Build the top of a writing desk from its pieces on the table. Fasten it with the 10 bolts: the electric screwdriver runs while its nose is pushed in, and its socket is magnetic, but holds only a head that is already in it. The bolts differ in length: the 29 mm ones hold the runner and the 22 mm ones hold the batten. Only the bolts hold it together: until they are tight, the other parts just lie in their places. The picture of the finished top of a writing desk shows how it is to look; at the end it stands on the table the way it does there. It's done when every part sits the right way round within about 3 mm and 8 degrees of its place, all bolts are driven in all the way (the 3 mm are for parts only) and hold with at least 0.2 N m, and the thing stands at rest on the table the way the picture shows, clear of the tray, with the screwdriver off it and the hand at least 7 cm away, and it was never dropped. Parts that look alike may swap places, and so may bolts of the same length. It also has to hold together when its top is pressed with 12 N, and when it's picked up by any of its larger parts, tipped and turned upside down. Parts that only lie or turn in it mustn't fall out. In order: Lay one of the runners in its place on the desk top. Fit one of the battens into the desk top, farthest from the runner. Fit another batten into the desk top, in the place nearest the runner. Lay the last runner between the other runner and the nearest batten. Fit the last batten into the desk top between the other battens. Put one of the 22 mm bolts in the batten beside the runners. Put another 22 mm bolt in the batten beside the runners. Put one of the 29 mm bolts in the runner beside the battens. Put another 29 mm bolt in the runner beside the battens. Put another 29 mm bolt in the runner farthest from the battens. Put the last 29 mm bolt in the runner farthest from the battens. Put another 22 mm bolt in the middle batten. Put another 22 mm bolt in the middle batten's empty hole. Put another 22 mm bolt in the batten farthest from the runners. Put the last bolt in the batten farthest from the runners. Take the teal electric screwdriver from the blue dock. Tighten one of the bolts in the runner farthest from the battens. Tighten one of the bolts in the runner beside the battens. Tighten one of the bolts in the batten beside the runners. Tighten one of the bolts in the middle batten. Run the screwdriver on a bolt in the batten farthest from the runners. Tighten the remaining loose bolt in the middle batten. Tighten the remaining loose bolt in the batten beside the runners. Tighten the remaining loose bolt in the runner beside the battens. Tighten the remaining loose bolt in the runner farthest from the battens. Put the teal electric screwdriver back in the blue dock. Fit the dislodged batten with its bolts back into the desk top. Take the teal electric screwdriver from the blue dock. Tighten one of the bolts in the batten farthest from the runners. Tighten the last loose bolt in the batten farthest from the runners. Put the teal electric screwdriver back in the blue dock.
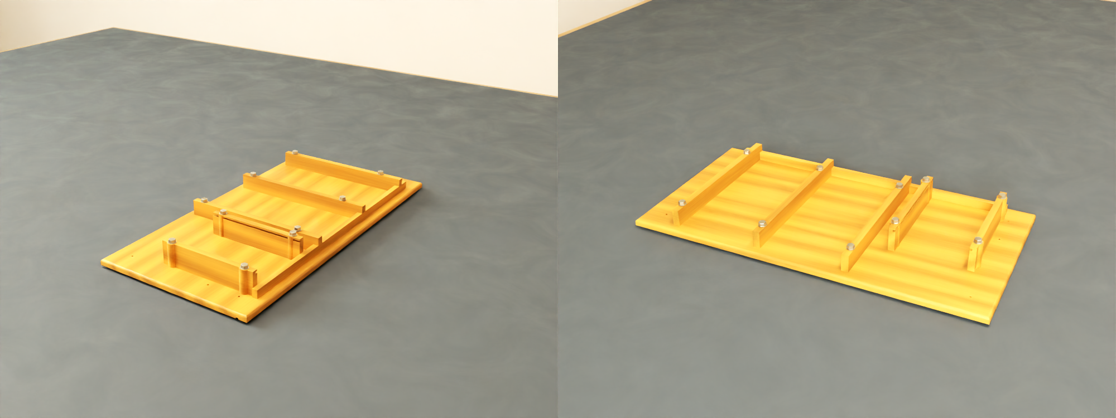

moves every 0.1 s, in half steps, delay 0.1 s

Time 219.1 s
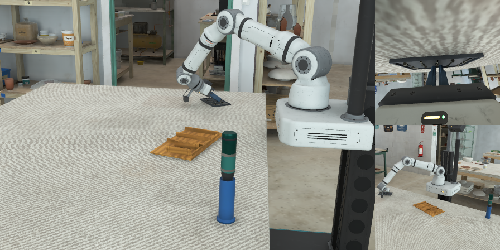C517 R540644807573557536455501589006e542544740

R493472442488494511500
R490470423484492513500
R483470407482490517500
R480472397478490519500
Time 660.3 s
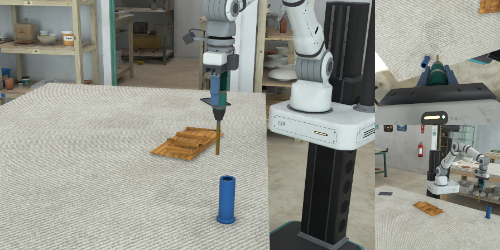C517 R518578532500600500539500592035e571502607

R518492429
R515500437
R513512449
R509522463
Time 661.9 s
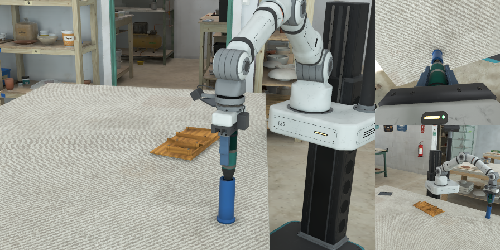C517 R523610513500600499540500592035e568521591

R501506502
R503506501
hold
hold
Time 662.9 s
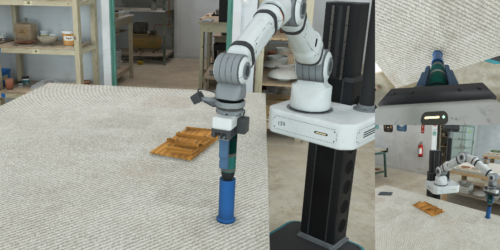C517 R523612513499600499540501592035e568521591

hold
hold
hold
hold
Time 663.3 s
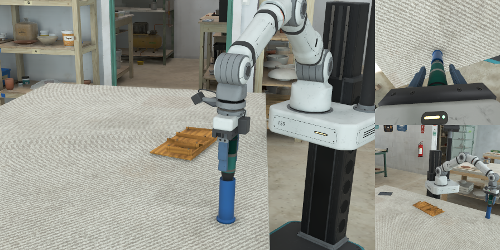C517 R523612513500600499540501592060e568521591

hold
R498492501
R498478501
R498458501
R498442501
R500430500
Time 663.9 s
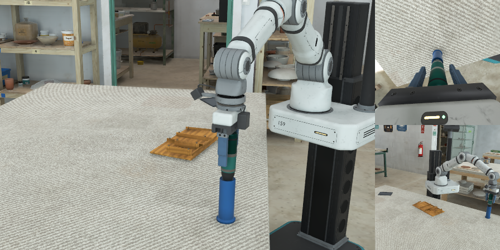C517 R523606513500600499540501592060e569519592

R502424499
R502424499
R500424500
R500434500
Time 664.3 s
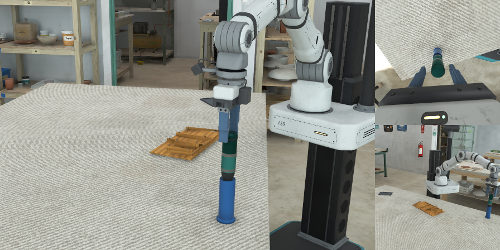C517 R523592513499600499540501592060e570516594

R499450498
R499470498
hold
hold
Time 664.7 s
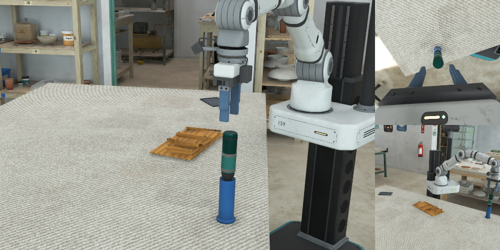C517 R523581513500600499540501592060e570515595

hold
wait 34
R501498502
R500498509
R500500521500498500500
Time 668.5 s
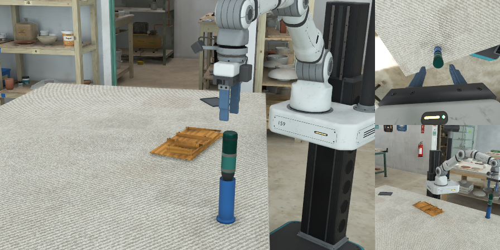C517 R523581513500600499540501592060e570514595

R499506539500496500500
R498514558500496500476
R496518580500496500500
R493524595500494500500
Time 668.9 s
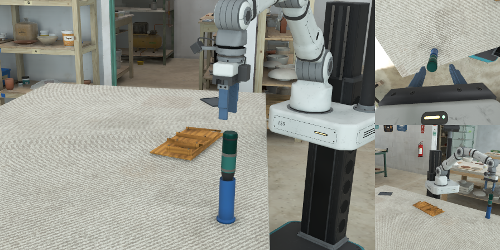C517 R523583521500600499538501592060e571508601

R493528602500494500500
R494532601502494499500
R499532601502492499500
R502530602500492500500
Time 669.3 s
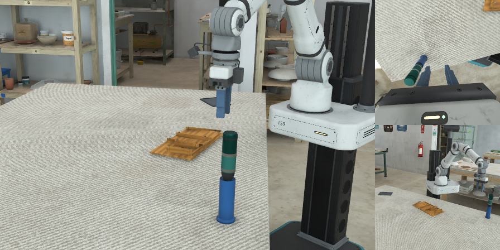C517 R521590544500600499534501594036e574494617

R501528600500494500500
R497530598502494499500
R495532599502494499500
R493530602500494500500
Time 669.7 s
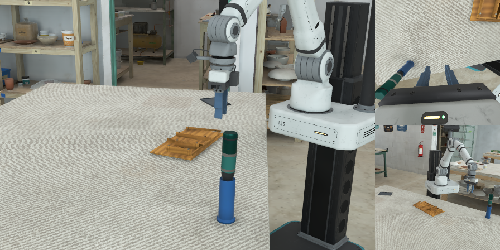C517 R521597565500600499529501596036e575488627

R493526602500494500500
R494526601501492502500
R493530600503492501500
R494532601502494499500
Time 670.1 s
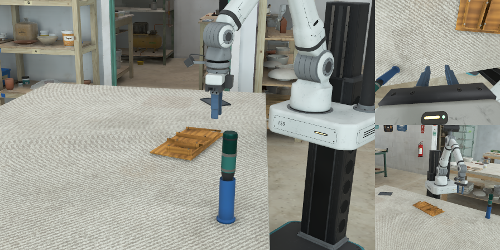C517 R520603587500600499523501597036e576484637

R494532601502494499500
R497534602500494500500
R495532603501494502500
R491530603501494502500
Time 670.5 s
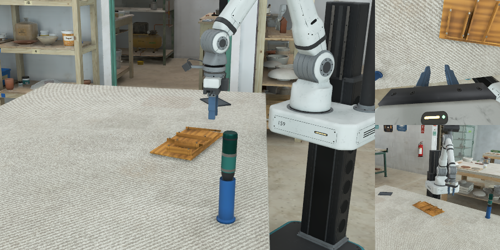C517 R519609606501600499520501598036e575483643

R494530604502492499500
R499532606502492499500
R498534604503494501500
R496534600501494502500
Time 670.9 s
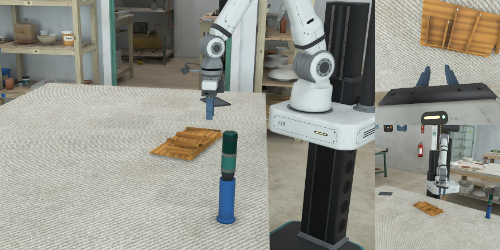C517 R518616628501600499514501599036e572482651

R493534600500494500500
R494532601502494499500
R494530601503494501500
R493530600503492501500
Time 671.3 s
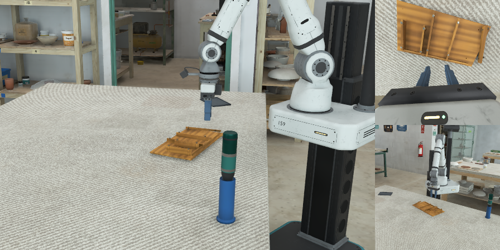C517 R517624652501600499509501600036e565485661

R490532602500492500500
R490536602500494500500
R493534600503494501500
R499532592503494501500
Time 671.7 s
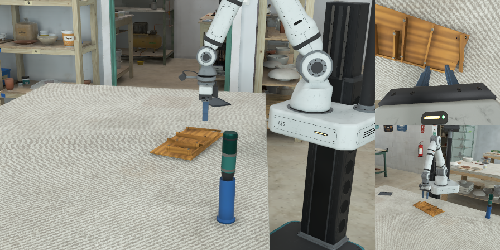C517 R515631674501600498504502600036e558489672

R500526573
R498522554502498499500
R497516531
R498510517501498502500
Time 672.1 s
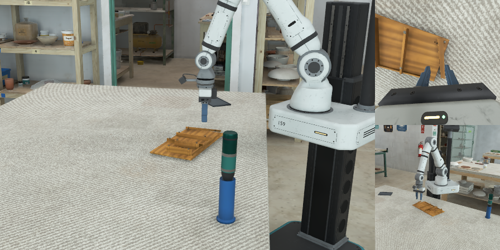C517 R516636687501600499502501600036e555492679

R499504507
hold
hold
hold
R500500500
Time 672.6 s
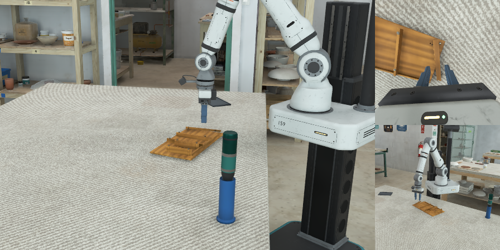C517 R515637689500600499501501600036e554493681

hold
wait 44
R500502500497500499494
R498506501496500500500
R499510503491500505500
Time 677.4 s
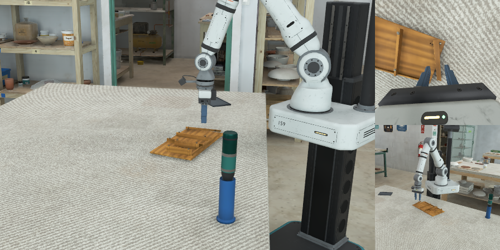C517 R515638689500600498501502600030e553493681

R499516503486500508500
R499520503482500508500
R499522503482500508500
R498520501486498508500
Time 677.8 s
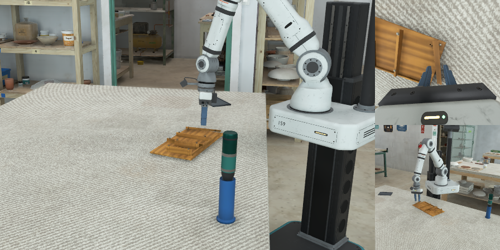C517 R515642690494599486500514599030e551496687

R497520499490498506500
R496518497493500504500
R498516497
R501510497
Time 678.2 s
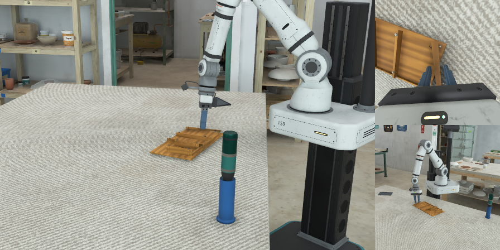C517 R514646689492598480499520598030e549499690

R501506497
hold
hold
R500500500500500500481
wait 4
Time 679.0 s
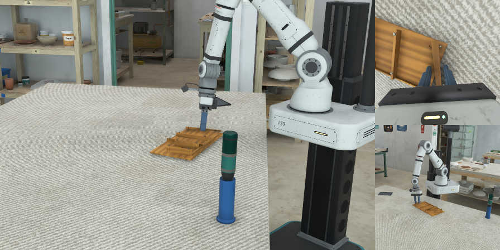C517 R514646689491598481499519598030e548500690

hold
hold
hold
hold
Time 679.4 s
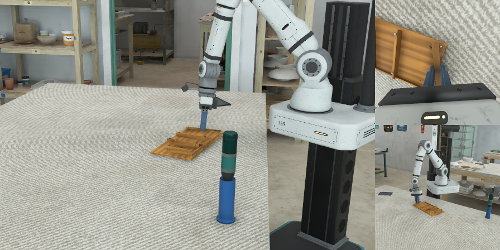C517 R514646689491598480499520598014e548499690

hold
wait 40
R501498502
R501496502
R502488503
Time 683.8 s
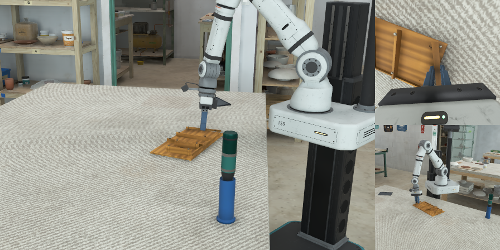C517 R514646689491598480499520598014e549499690

R502480503502500499500
R500476504505500497500
R499474503509500495500
R498470501512498493500
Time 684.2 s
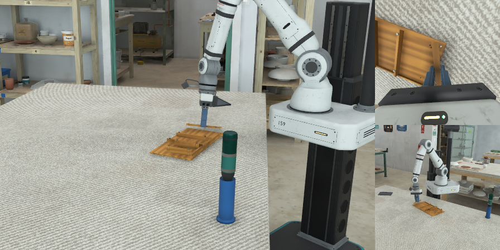C517 R515643690492598482500518598014e551497689

R497466499517498493500
R499468498517500493500
R501470497515500494500
R500476500512500493500
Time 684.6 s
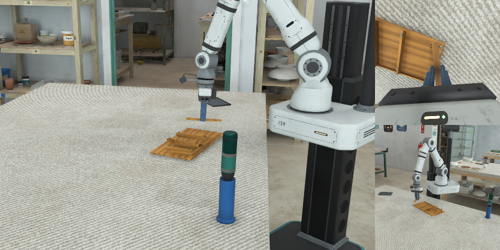C517 R514636690497600493499507600014e555492683

R500482500509500495500
hold
hold
R500500500
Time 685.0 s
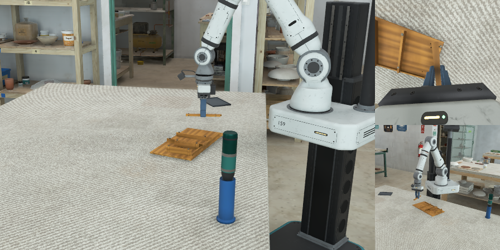C517 R515632690500600499500501600014e557490680

hold
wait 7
R501500502 B500500502
B500500503
R499500503 B500500506
